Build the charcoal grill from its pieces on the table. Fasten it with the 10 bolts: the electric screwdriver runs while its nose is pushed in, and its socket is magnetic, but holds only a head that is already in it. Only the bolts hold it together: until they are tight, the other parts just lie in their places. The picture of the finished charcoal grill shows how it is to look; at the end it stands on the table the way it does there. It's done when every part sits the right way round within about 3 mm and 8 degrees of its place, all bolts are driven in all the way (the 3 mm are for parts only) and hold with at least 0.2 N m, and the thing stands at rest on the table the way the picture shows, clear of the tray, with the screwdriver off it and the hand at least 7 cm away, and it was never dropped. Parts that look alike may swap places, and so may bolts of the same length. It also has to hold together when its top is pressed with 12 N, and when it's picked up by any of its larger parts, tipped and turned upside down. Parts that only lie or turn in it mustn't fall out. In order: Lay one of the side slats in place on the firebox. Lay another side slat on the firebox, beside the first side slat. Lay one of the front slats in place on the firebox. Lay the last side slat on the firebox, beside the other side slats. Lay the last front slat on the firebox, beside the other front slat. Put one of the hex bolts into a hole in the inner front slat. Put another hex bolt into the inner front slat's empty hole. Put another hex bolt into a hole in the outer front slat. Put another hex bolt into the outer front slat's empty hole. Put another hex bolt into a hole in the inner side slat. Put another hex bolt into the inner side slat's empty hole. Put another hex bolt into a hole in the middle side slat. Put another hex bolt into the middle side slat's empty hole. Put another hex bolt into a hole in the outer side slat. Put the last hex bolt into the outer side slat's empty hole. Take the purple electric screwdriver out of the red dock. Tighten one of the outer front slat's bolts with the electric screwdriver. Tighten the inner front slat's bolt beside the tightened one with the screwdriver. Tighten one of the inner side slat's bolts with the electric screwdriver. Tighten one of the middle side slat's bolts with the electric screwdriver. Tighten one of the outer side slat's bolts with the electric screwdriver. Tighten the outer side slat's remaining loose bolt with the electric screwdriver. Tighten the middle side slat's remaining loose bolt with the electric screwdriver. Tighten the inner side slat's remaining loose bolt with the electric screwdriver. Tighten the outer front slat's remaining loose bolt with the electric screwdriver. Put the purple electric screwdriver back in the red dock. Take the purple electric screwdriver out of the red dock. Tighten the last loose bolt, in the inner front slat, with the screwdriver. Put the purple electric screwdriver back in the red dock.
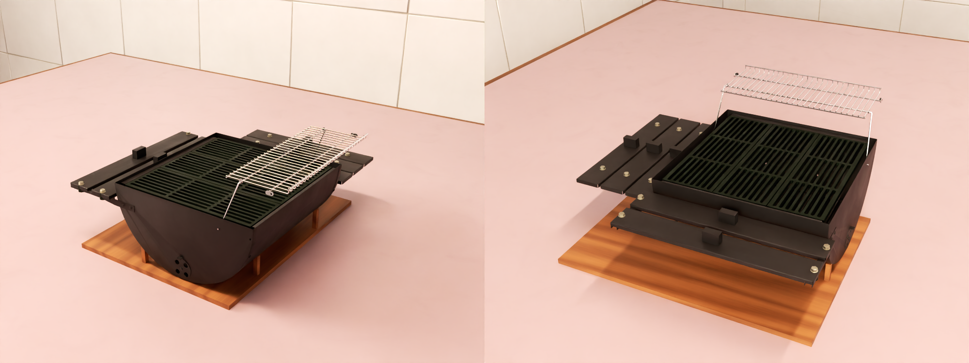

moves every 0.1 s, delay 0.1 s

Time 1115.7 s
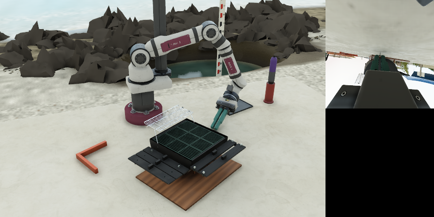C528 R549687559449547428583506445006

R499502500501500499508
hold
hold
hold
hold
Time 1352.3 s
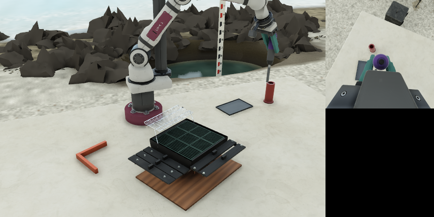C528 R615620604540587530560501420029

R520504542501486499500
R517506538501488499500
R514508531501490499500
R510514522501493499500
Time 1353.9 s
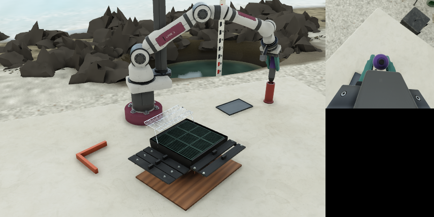C528 R625651626532586540578501437029

R500509500
R500506500
R500503500
R500501500
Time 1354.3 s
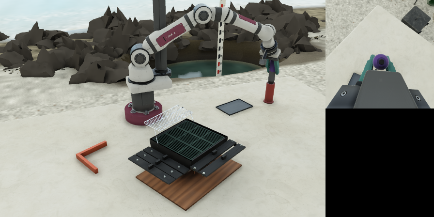C528 R625655626532586540577501437029

hold
hold
R500500499
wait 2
R500500499499500500500
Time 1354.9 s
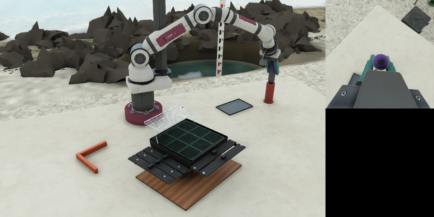C528 R625655626532586541577501437029

hold
hold
hold
R500501500499500500521
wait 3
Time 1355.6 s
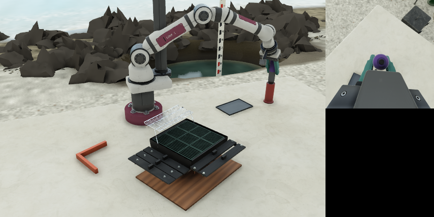C528 R625655626532586540578501437035

R500500500
hold
R500498499
R497491496
R494483492
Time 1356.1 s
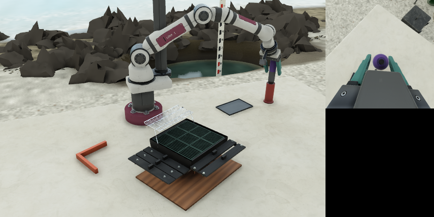C528 R625655626532586540578500437050

R491475489
R488469487
R485465483500501501500
R482464478500502502500
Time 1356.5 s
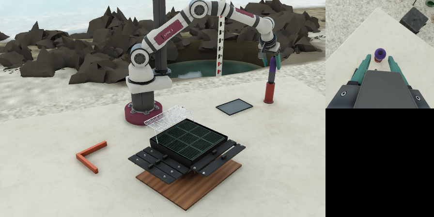C528 R621645621532586540577500437050

R478473469500507503500
R476487460500513505500
R475497455499516507500
R476501454499517508460
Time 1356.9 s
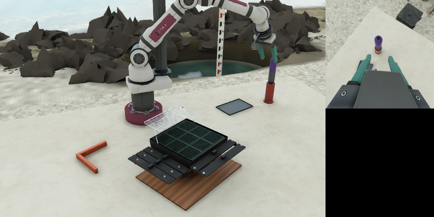C528 R612633608534587537570503428050

R476504454499517508460
R476506454499518508460
R475506454499518508460
R475506454499518508500
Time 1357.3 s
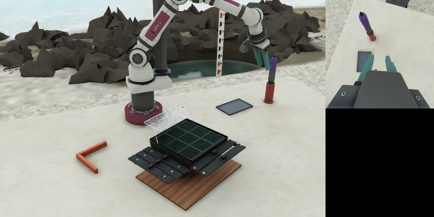C528 R602634588533590528548509413026

R476507455499518508500
R476509456499518508500
R474510457499518508500
R473510457499519508500
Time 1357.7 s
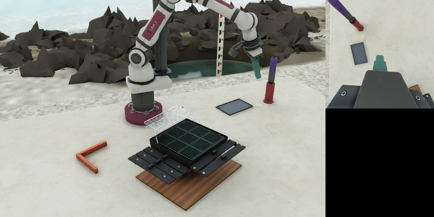C528 R591637569529594519522513403000

R474510456498519507500
R475511455498518507500
R475512455499519508500
R476513456499519508500
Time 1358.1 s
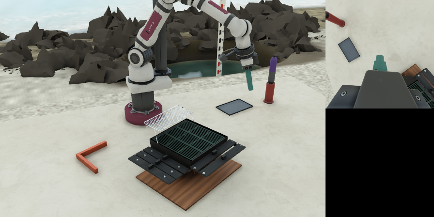C528 R580641550524596511494513401000

R476514456499518508500
R477514456498518507500
R477516457498519507500
R478516457499518507500
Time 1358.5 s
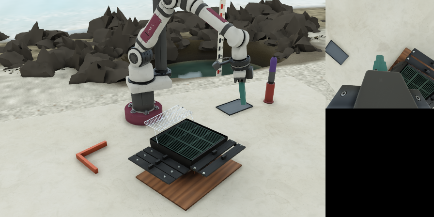C528 R570647532516599505466510407000

R478517459499517507500
R479518461498516507500
R481519466498514506500
R483519471499512505500
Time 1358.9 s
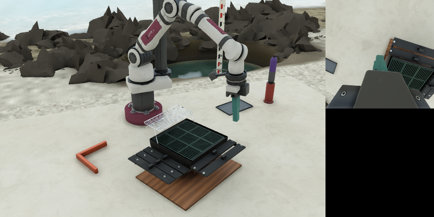C528 R560654514507600502442506418000

R486520477499510504500
R490522482499508503500
R495520489
R498516495
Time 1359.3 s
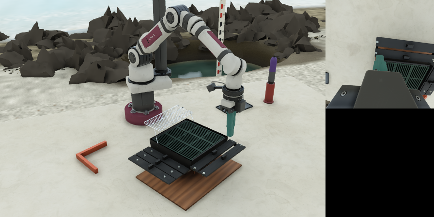C528 R554663504501600501430502428000

R500509498499501500500
hold
hold
R500500500
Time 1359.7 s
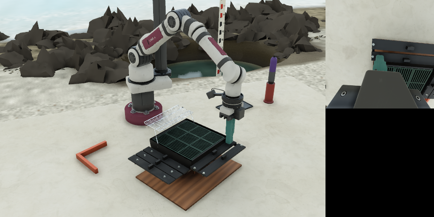C528 R554667503501600500429501429000

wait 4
R500502500
R500503500
R500504500
R500504500
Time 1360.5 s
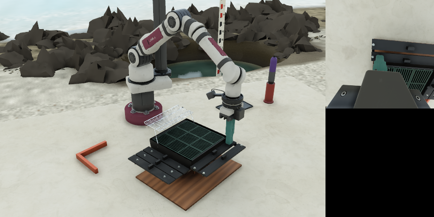C528 R554668503501600500429501429000

hold
R500503500
R500504500
R500505500
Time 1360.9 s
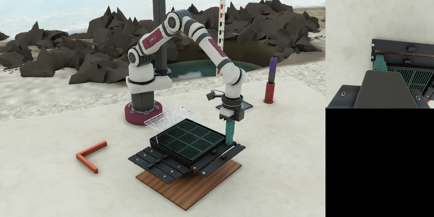C528 R554669503501600500429501429000

R500506500
R499507500
hold
R499508500
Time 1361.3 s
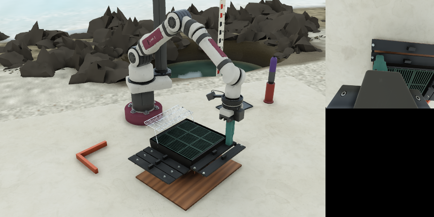C528 R554669503501600500429501429000

hold
R499508501
hold
hold
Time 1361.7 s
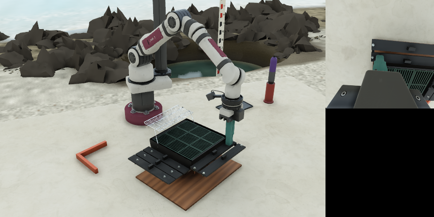C528 R554669503501600500429501429000

hold
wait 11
R499506500
R499504500
R499501500
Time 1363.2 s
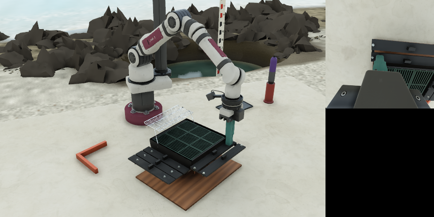C528 R554669503501600500429501429000

R499499500
R499498500
R500498500
hold
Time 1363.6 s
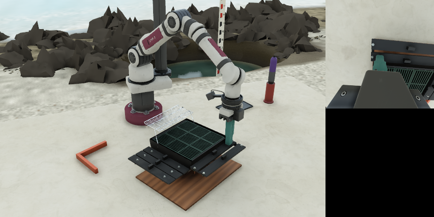C528 R554669503501600500429501429000

hold
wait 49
R500499500
R501493502500499500500
R502484505500498499500
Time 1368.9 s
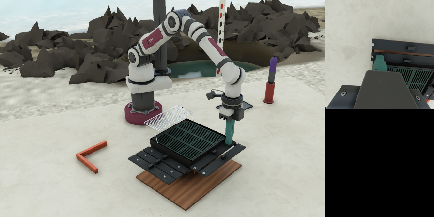C528 R554668503501600500429501429000

R507480513500494498500
R512480523500490497500
R517480531500487495500
R521481537501484494500
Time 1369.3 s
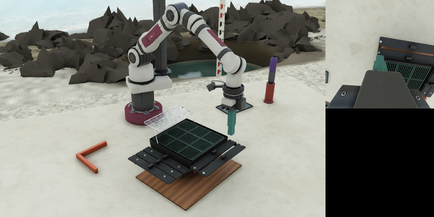C528 R557660509503600500436502423000

R523482542501482494500
R523484544501482494540
R523486544502482494540
R524486544502482493540
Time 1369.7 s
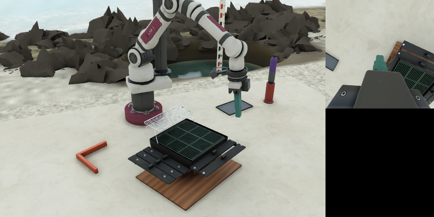C528 R566653526512599502458507410000

R525487545502481493535
R525489545501481493500
R525489544501482493500
R526488545502481493500
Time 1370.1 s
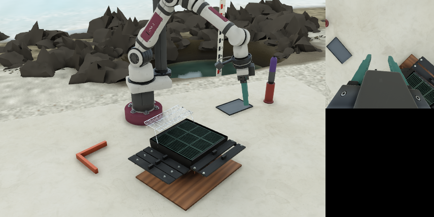C528 R577647545520598507485510402050

R527489545502481493500
R526490545501482493500
R525490545501481493500
R525490544502481493500
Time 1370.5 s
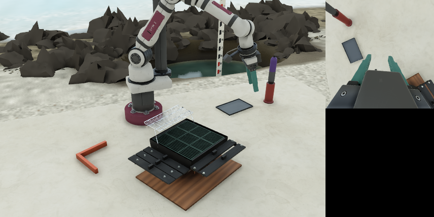C528 R588642564527595514513511401050

R525490545502482493500
R525489545501482493500
R525490545501481493500
R525493545502481493500
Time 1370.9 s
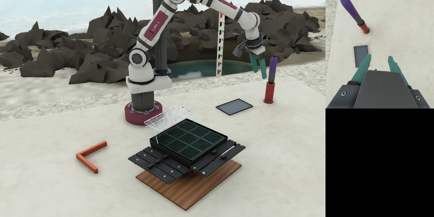C528 R600637586530592524544509411050

R526494545502482492500
R526496544501482492500
R525498543501483493500
R525501541501484494500
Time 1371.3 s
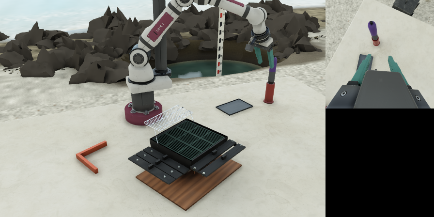C528 R610635603531589532565505424050

R522510534501489495500
R518519526501494496500
R514523518501497498500
R511523513501499499500
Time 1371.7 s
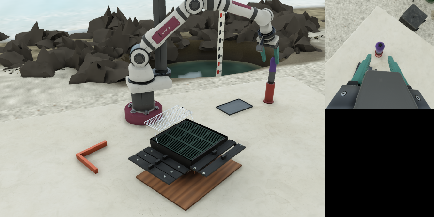C528 R619639618531587538577501436050

R509520510
R507517507
R504510504
hold
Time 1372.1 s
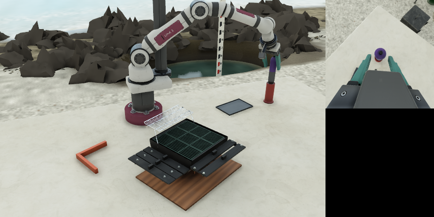C528 R623648622531587539578501437050

hold
hold
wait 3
R501502501
R502506503
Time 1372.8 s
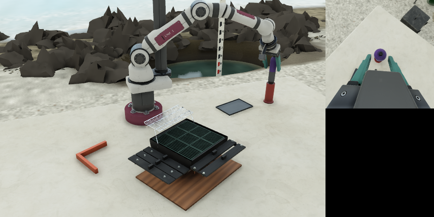C528 R623649623531587539578501437050

R503509505
R504510505
R503510505
R503507504
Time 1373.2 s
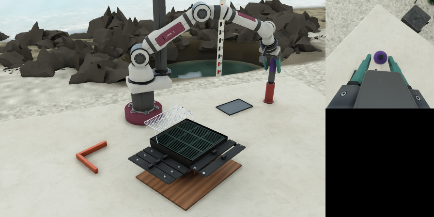C528 R624652624531587539578501437050

R503505503
R502504502
R501503501
hold
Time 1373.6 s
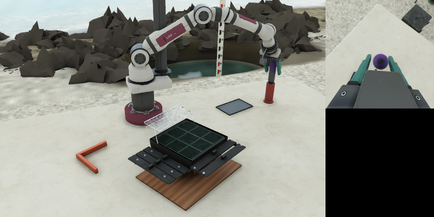C528 R625655626531587539578501437050

hold
R500499500500500500460
R500500500500500500460
R500500500500500500460
hold
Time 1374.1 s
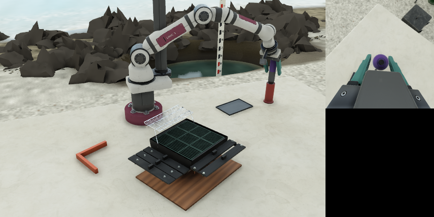C528 R625655626531587539578501437043

R500500500500500500464
hold
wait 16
R500496499
R500488499
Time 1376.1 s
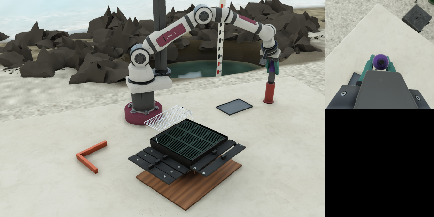C528 R625655626531587539578501437029

R500478499
R500468500
R500462500
R501455500
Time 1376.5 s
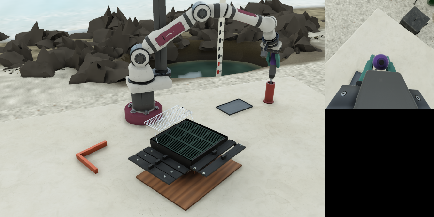C528 R625644626531587539578501437029

R499454495500501500500
R493459486500504500500
R487467476501507500500
R482477465500509500500
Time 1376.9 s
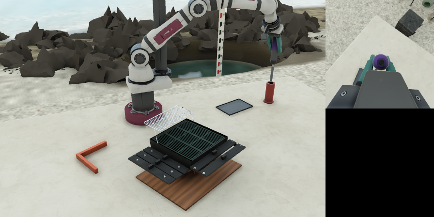C528 R622625620534586537574501432029

R478485458500510500500
R476489456500511501500
R475490455499512501500
R474491454499512501500
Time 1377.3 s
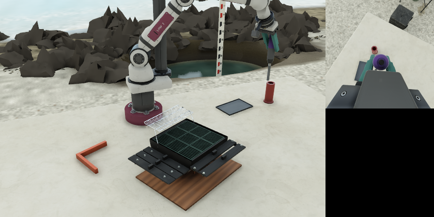C528 R614620604539586533563501423029

R474493453500512501500
R475494453500512501500
R475495453499511501500
R475495453499512501500
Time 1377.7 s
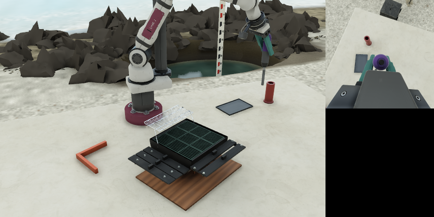C528 R603616583544586525549501413029

R475496453500512501500
R475497452500512501500
R476498453499512501500
R476499452499512501500
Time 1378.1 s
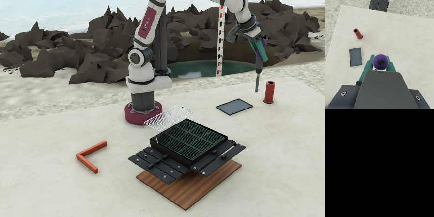C528 R592615563547586518533501405029

R475499452499512500500
R475501453499513500500
R475502453499513501500
R475503452500512501500
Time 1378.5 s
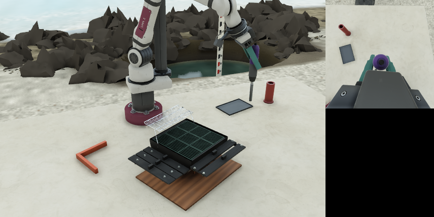C528 R581615543550586508515501401029

R475505452500512501500
R475508453499512501500
R476510456499512500500
R478513460500511500500
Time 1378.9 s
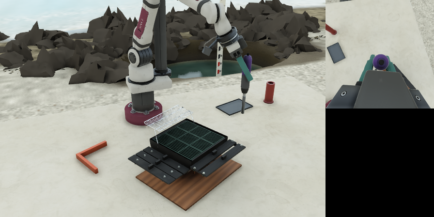C528 R570617522550587500498501400029

R481515466499509501500
R484516472499508501500
R487518478500507500500
R491519485500505500500
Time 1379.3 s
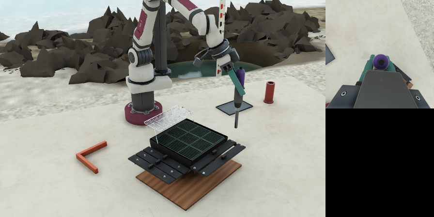C528 R563624509549587493485501401029

R494519491
R497515496
R498510499
R499504500
